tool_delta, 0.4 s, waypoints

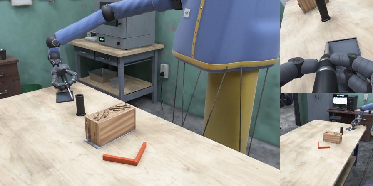R -425 540 1484, 46 48 -75, -88 34 -33, 16, tips 0 -23 159, 15 15 158, -15 14 160. Base. Camera 593, 0 37 93, 100 0 0

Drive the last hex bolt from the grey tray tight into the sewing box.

R500499501497499467485t500511495i500493498m500487491 B500500500
